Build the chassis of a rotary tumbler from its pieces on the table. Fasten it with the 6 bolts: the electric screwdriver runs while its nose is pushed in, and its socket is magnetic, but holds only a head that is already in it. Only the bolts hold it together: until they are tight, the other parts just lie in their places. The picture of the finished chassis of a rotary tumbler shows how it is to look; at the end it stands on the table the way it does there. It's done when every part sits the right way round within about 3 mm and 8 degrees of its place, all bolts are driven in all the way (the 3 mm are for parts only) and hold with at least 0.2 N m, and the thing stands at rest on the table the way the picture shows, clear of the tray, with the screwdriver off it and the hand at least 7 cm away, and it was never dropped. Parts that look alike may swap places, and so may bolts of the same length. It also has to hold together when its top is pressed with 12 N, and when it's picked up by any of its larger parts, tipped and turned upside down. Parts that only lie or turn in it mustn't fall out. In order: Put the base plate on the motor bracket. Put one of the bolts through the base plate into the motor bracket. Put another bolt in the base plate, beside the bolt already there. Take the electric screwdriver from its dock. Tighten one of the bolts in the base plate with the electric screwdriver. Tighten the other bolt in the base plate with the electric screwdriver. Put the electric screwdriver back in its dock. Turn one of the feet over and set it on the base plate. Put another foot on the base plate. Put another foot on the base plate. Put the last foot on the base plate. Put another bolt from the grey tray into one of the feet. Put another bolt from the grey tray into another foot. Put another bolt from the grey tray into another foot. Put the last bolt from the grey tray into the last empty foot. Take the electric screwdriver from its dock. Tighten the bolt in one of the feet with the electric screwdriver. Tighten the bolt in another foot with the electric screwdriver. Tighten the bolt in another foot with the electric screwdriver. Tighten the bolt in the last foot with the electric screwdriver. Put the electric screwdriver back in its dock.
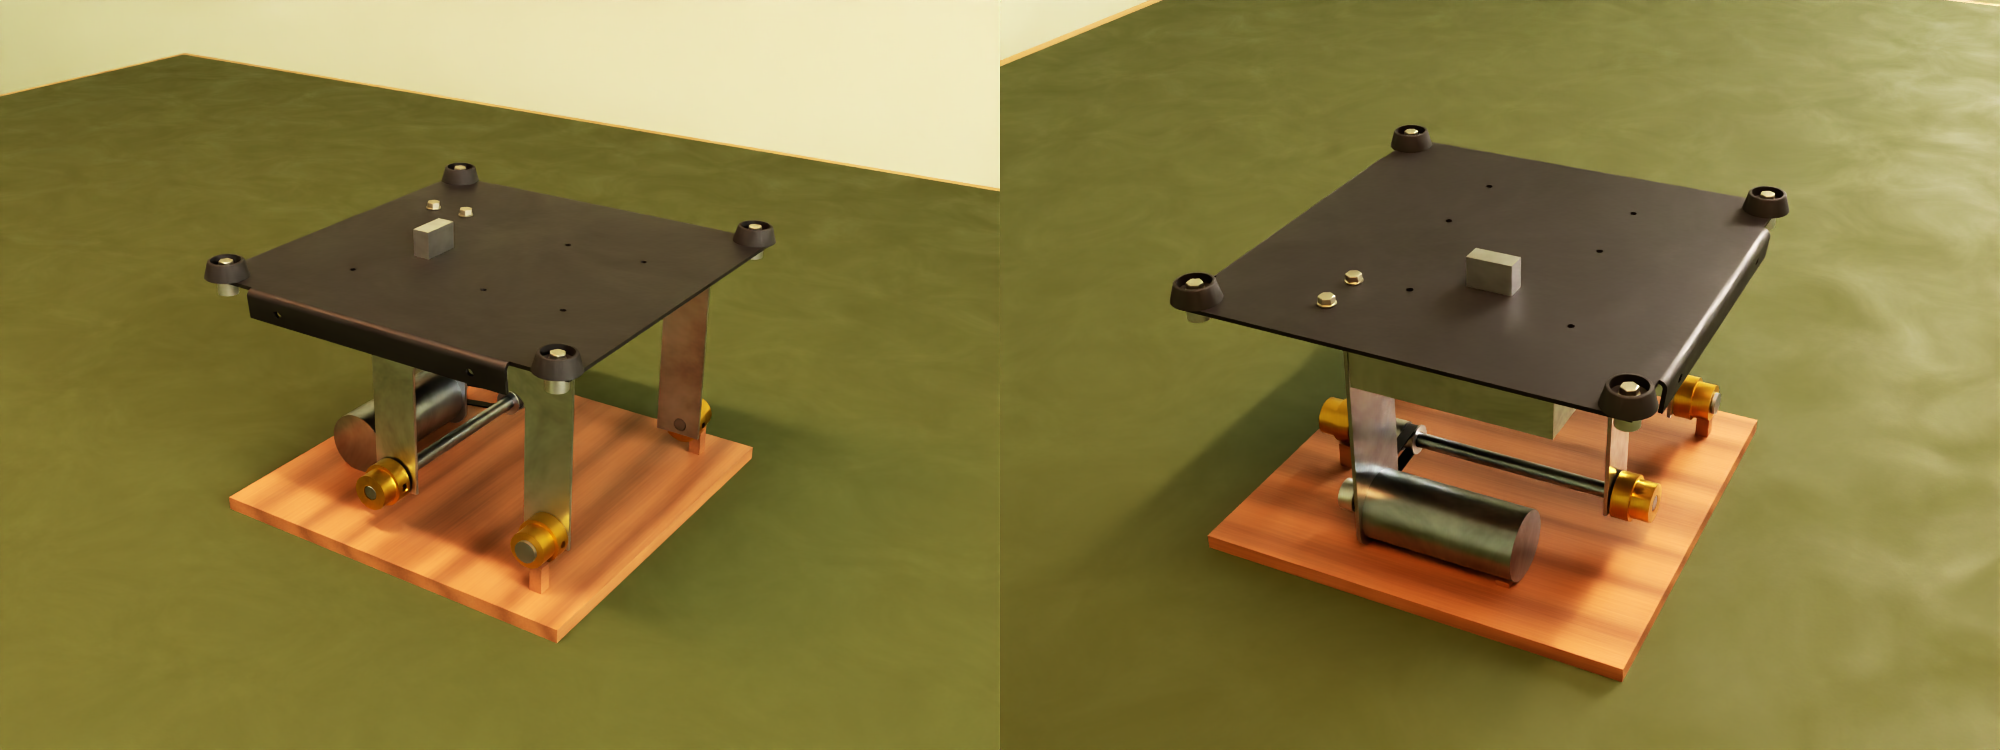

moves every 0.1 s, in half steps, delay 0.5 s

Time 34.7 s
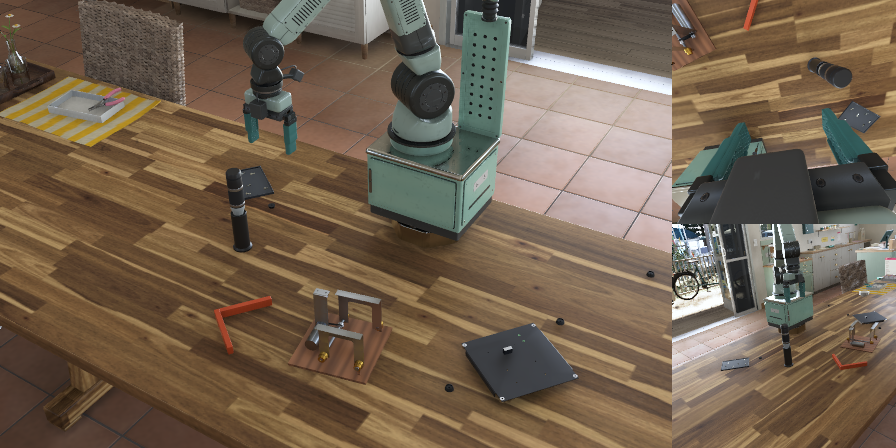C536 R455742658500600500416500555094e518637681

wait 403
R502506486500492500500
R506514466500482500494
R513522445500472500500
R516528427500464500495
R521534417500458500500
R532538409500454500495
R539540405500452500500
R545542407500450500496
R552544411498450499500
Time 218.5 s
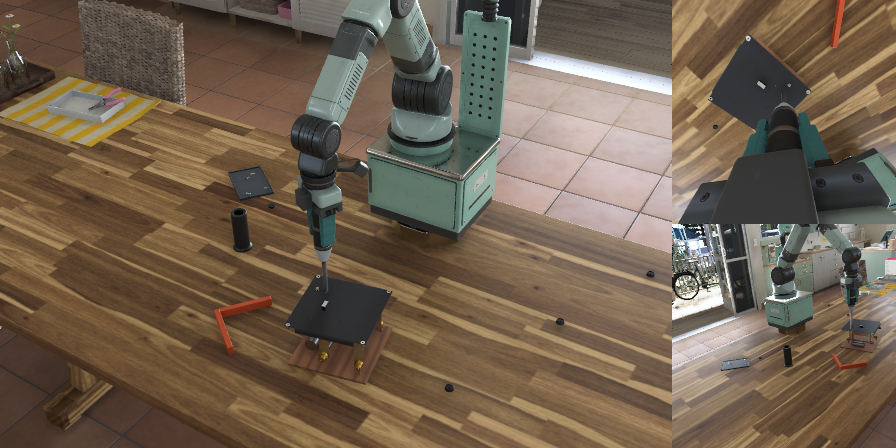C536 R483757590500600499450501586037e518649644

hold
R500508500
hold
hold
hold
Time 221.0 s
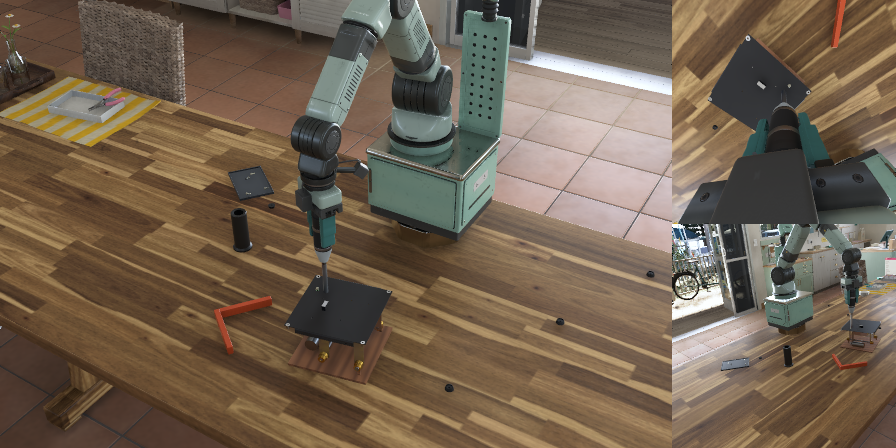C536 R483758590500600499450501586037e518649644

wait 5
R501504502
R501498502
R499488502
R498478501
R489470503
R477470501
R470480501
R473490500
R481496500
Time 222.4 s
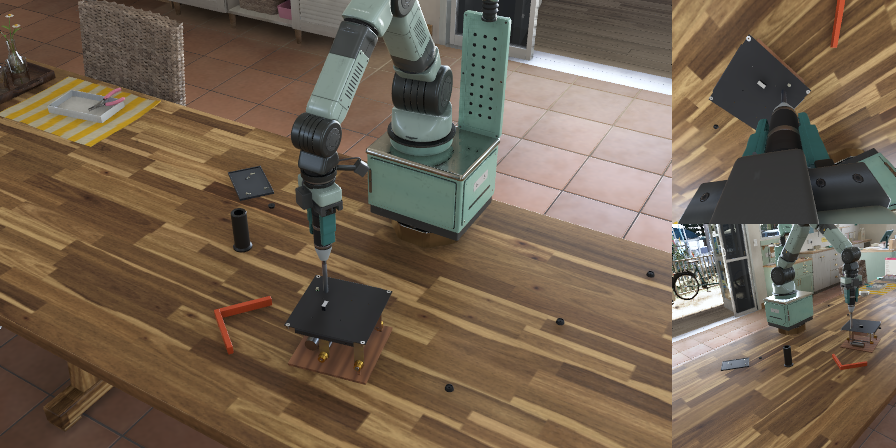C536 R483756590500600499450501586037e519649645

hold
hold
hold
hold
hold
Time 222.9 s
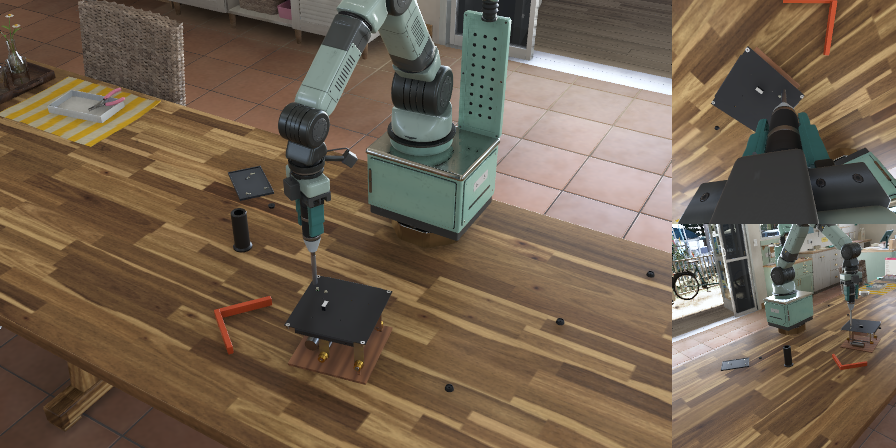C536 R477752591500600499450501586037e517648646

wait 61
R500500500501500498500
R498506501502500492500
R496514501504500487500
R498514501503500490500
R498508499
R500504500
R500500500
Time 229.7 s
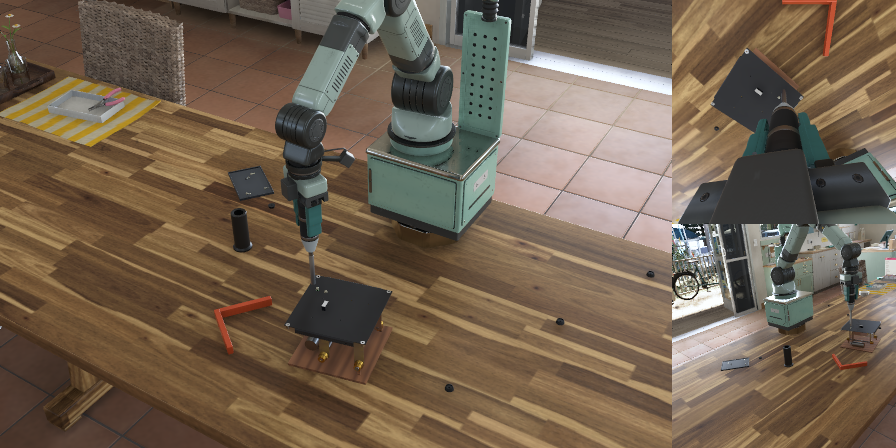C536 R476752591501600500450501586037e517649646

hold
hold
hold
hold
hold
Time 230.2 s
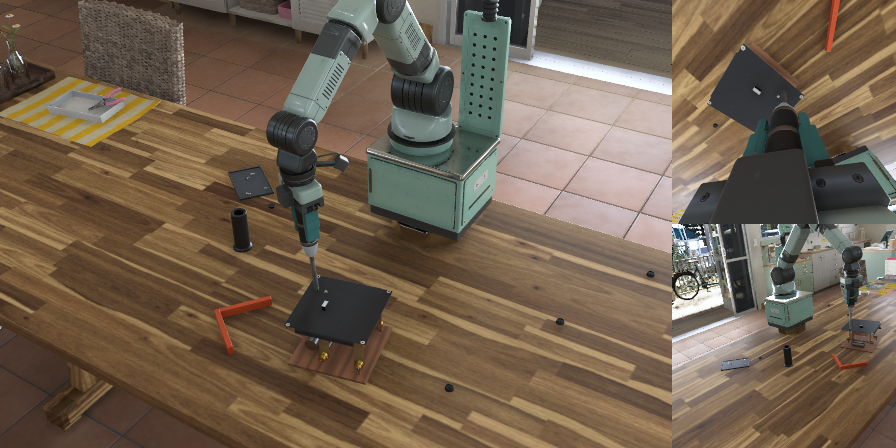C536 R476755591506600501450502587037e513651644

R502498499501500498500
R502500499
R500504500
R500504500
R502506501
R502510501
R500510500500500500500
R500510500
hold
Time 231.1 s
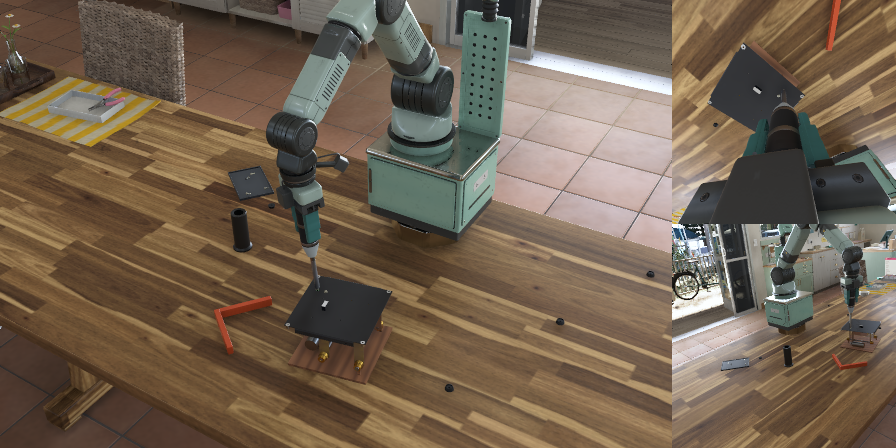C536 R476755591507600502450502587037e513652644

hold
hold
hold
R502504499
R504502501499500504500
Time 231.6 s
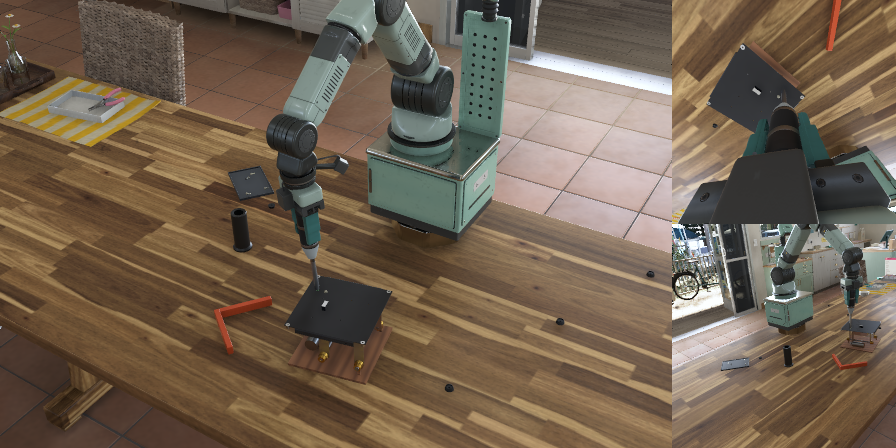C536 R476756591507600502450502587037e512652643

R511500504497500510500
R513502504495500511500
R510502503498500508500
R506502502499500504500
hold
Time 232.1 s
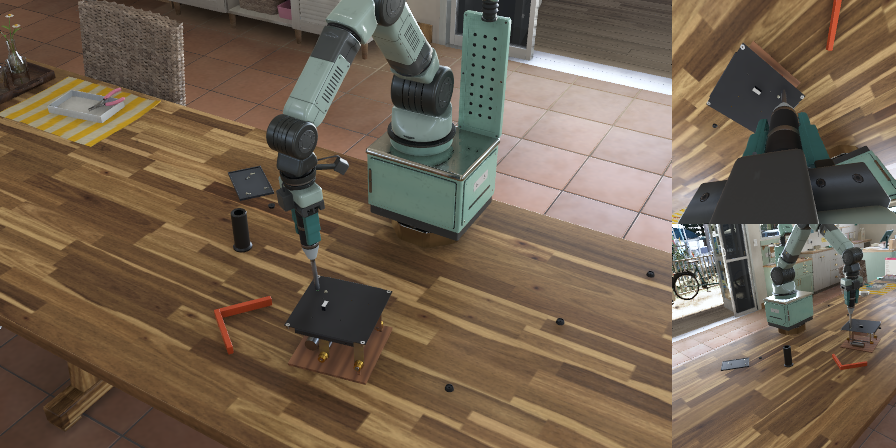C536 R476756591507600502450502587037e513652643

hold
hold
hold
hold
hold
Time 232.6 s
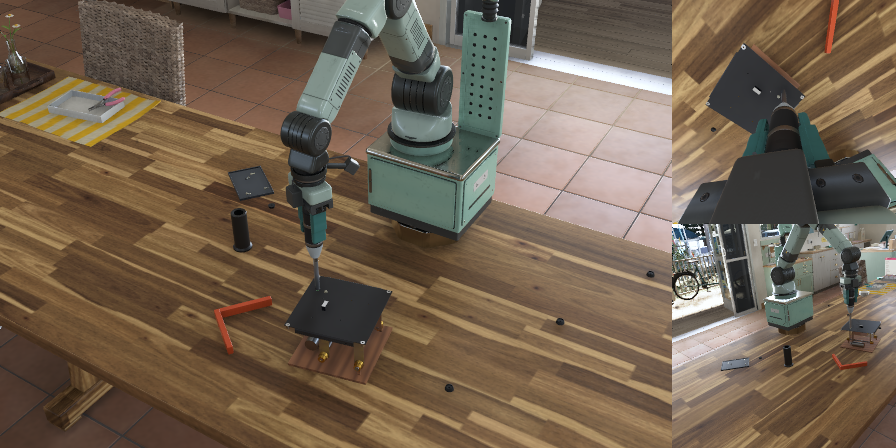C536 R479756591500600500450500586037e517649645

hold
R500506500
R500508500
R500510500
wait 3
R500508500
hold
R500508500
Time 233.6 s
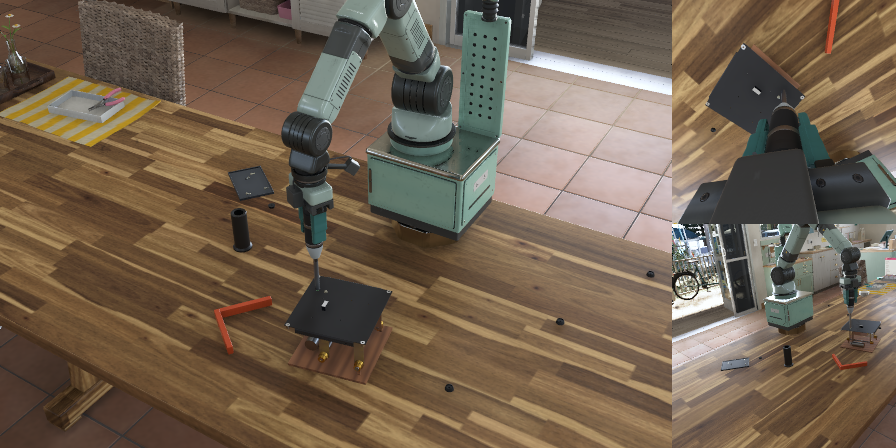C536 R479757591500600500450500586037e517650645

hold
R500508500
hold
R500508500
hold
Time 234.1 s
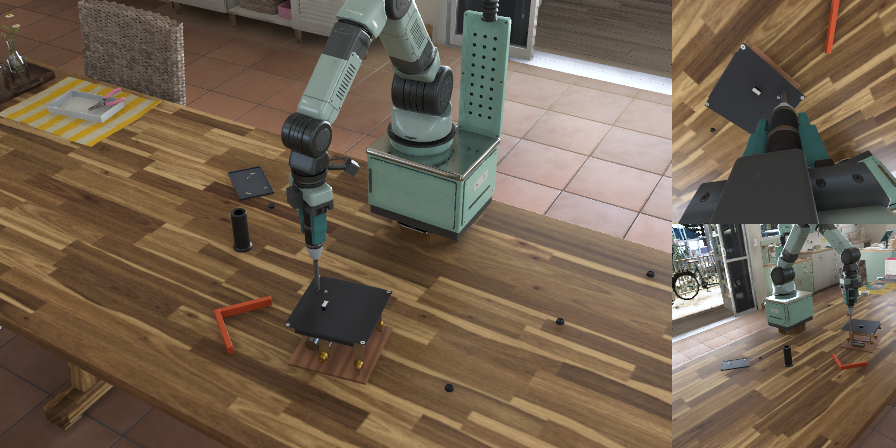C536 R479757591500600500450500586037e517650645

R500508500
hold
R500510500
hold
R500508500
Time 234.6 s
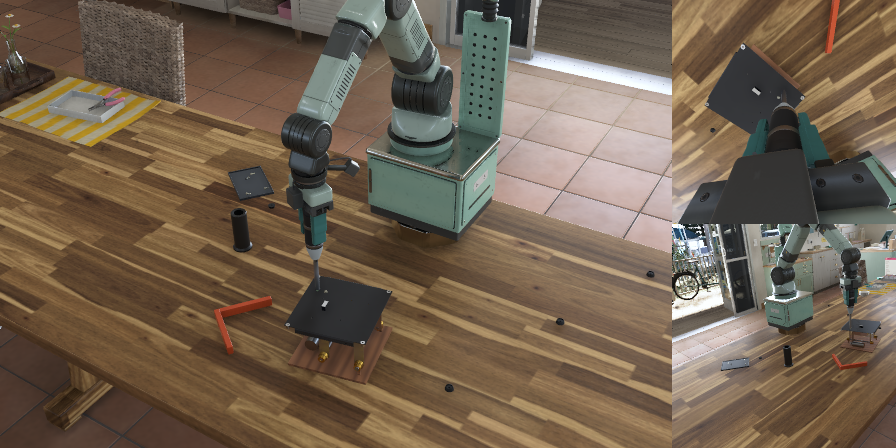C536 R478757591500600500450500586037e517650644

hold
hold
R500508500
hold
R500510500
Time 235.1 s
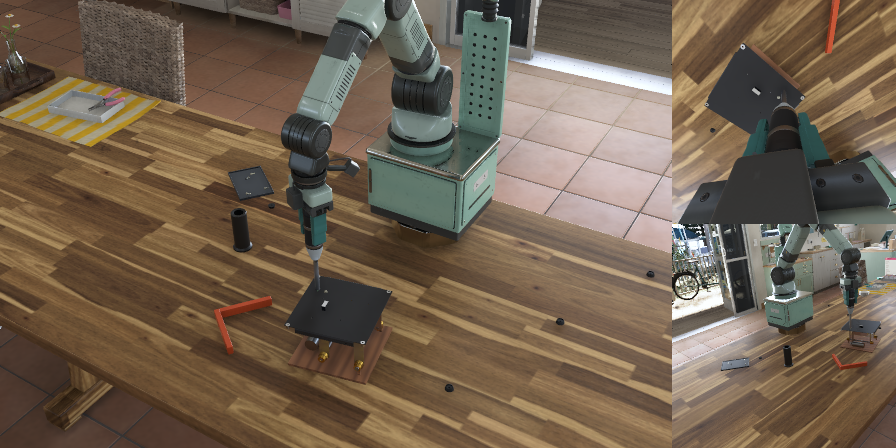C536 R478757591500600500450500586037e516650644

hold
hold
hold
hold
hold
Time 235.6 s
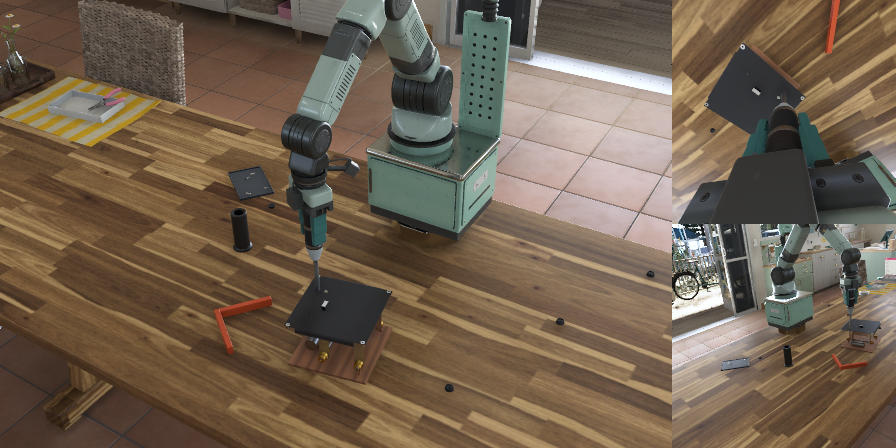C536 R478758591500600500450500586037e516650644

hold
hold
hold
hold
hold
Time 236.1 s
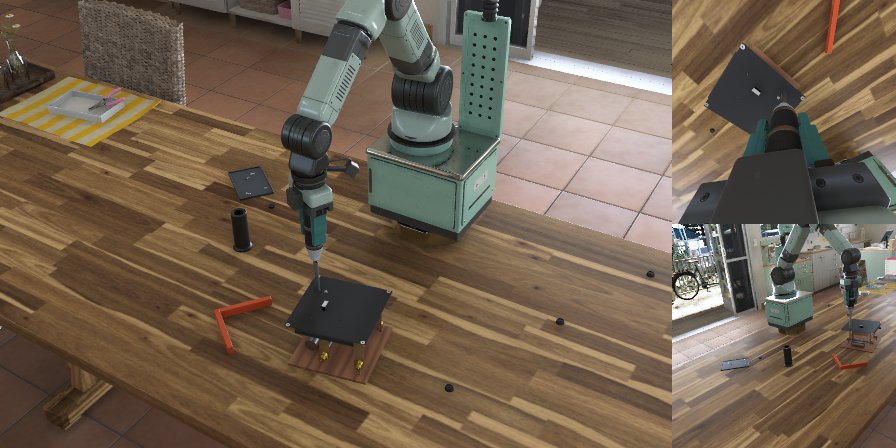C536 R478758591500600500450500586037e516650644

hold
R500510500
hold
R502508501
hold
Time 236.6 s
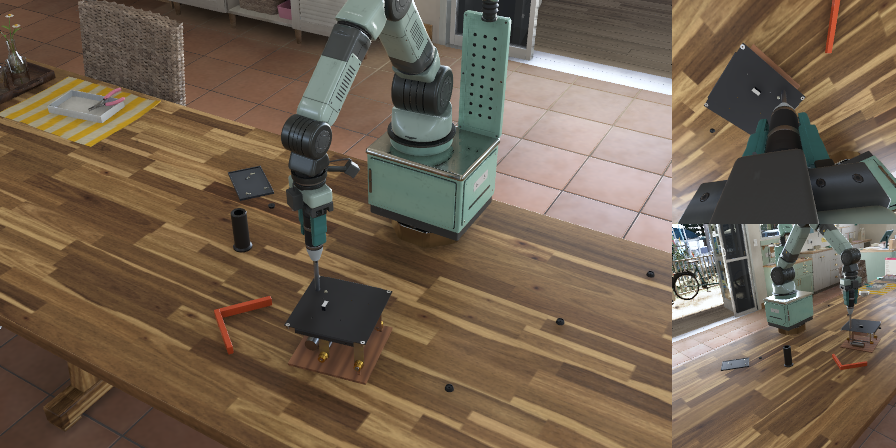C536 R478758591500600500450500586037e516650644

hold
hold
R499510502
hold
hold
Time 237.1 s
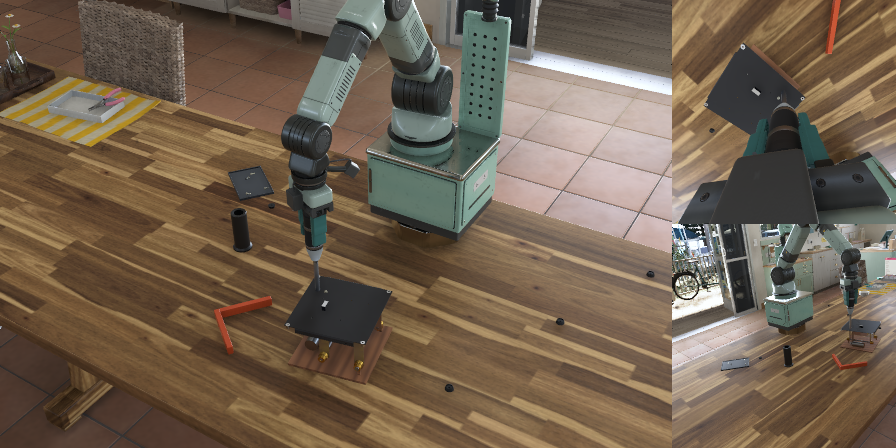C536 R478758591500600500449500586037e516650644

hold
hold
hold
hold
hold
hold
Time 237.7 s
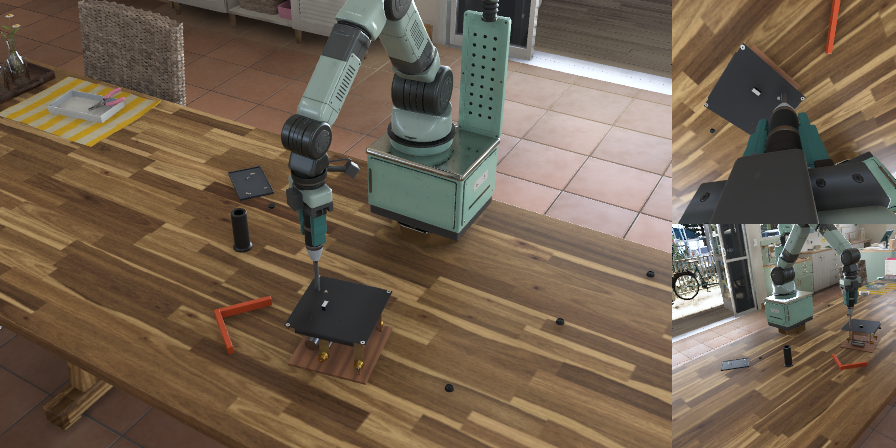C536 R478758591500600500450500586037e516650644

hold
R502506501
R500500500
R500494500
R500488500
R499476504500502500500
R496456507500504500500
R480452523500512500500
R461460545500524500500
R450472568500534500500
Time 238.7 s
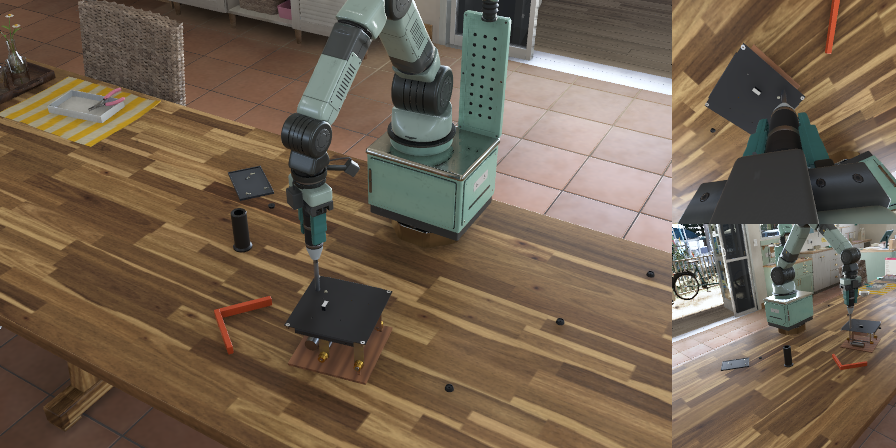C536 R478757591500600500450500586037e517650645

R446484582500540500500
R441488591500544500500
R440490593500546500500
R441490591500548500500
R438492592500548500500
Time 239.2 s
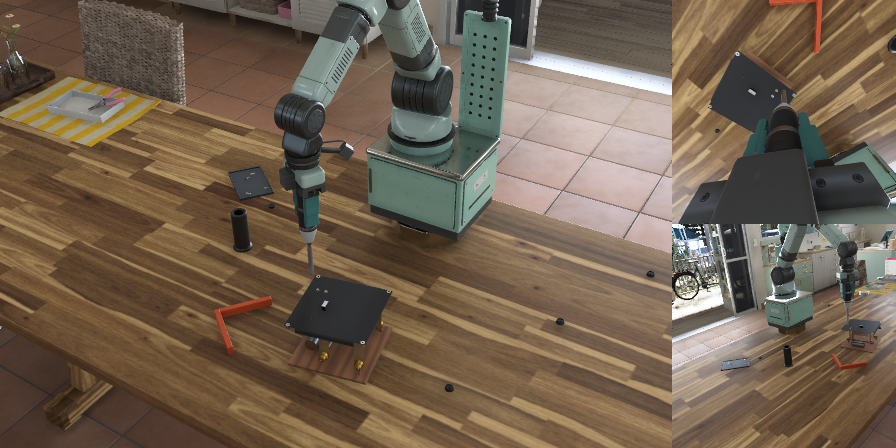C536 R474748597500600500459500591037e518646650

R442492589500546500500
R441492591500548500500
R443492591502548501500
R442494595502550501500
R444496587500548500500
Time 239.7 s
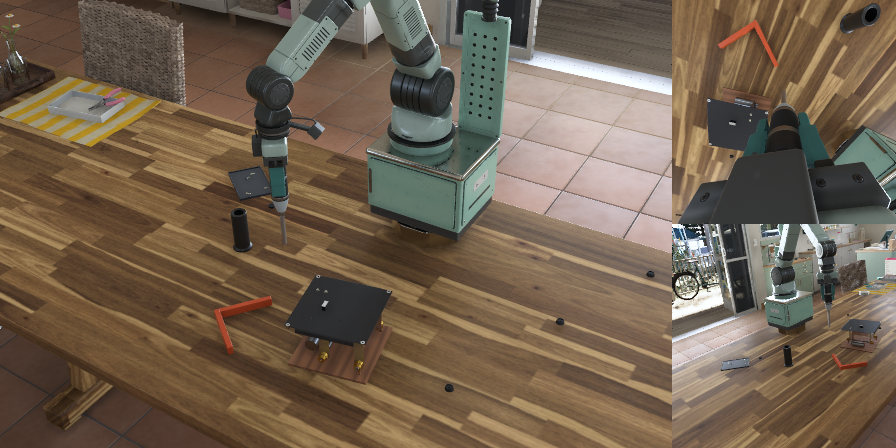C536 R459745621500600499499501600037e516643660

R442494587500548500500
R445502584502544501500
R453516580499540502500
R467536561499530502500
R484554533500516500500
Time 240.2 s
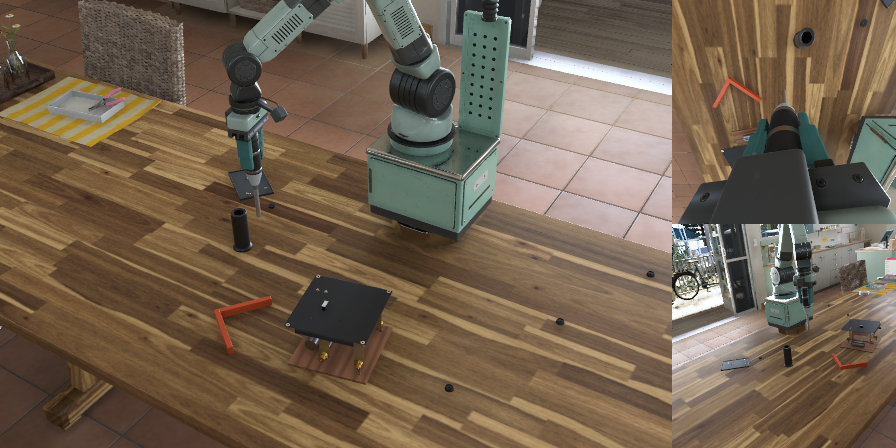C536 R443744646500600500543501590037e510643665

R494564513
R501566504
R502566499
R502566499
R502560501
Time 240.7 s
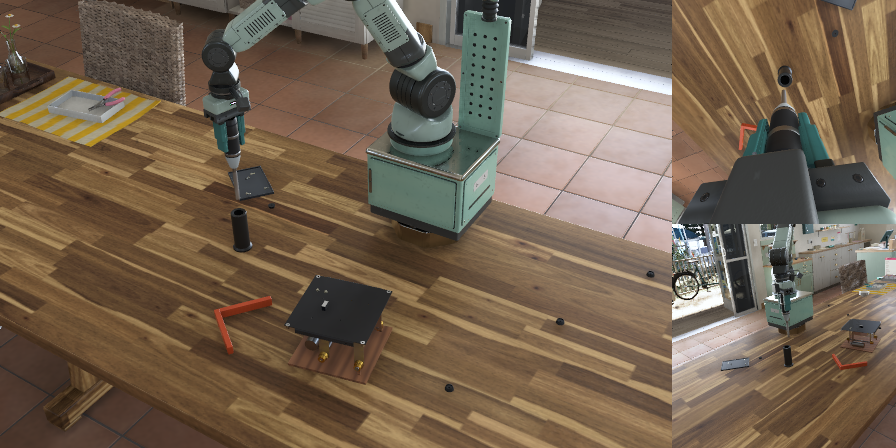C536 R430748667499600499574501567037e500647667

R500556500
R500544500
R500534500
R499524502
R500518500
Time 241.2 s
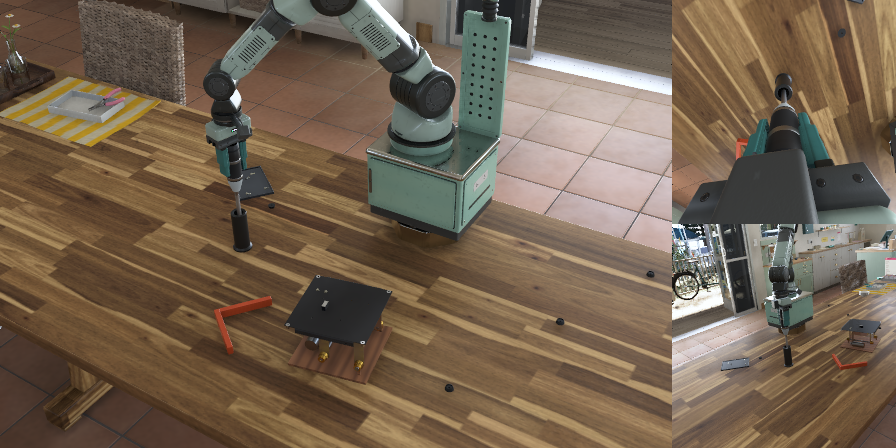C536 R429766669499600500576501566037e491653664

R500514500
R498510499
R498508499
R498506501
R499506502
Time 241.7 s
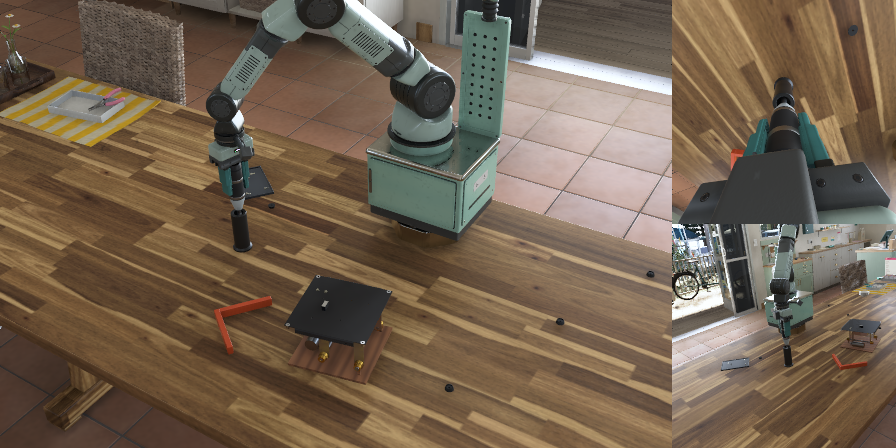C536 R429778669499600500576501566037e484659663

R500506500
R500504500
R500502500
R500502500
R501502498
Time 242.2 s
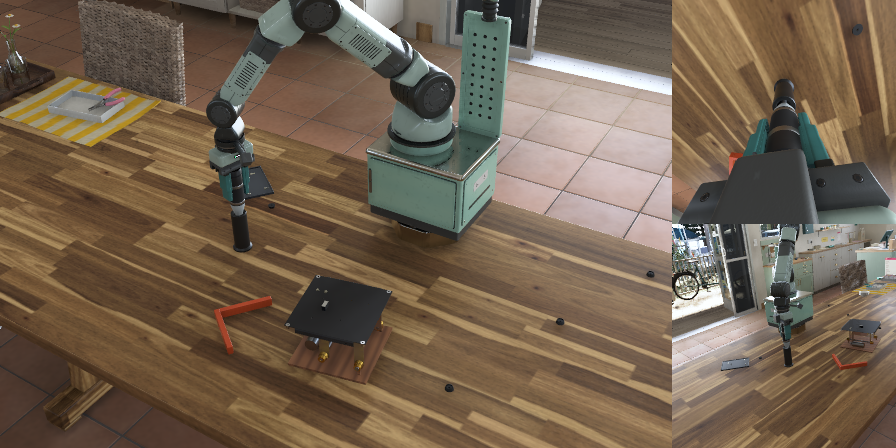C536 R429782669499600500575501566037e482661662

R501502498
hold
hold
hold
hold
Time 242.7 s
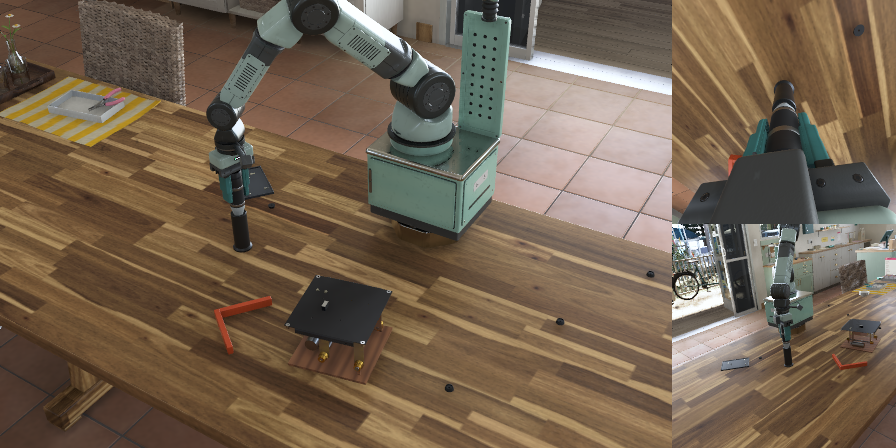C536 R429783669499600500576501566037e481662662

R501502498500500500523
hold
hold
hold
hold
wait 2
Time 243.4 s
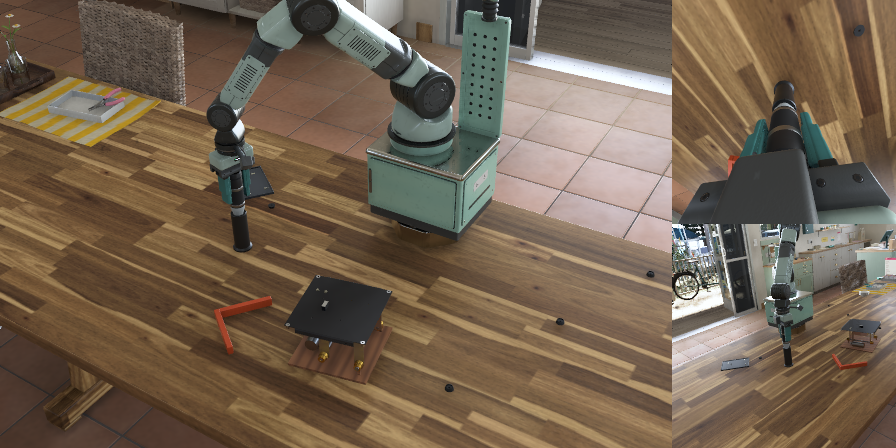C536 R429783669499600500575500566049e481662662

R500486500
R500468500500500500506
R498454499
R498444501500500500504
R498432499
R500426500
R500434500
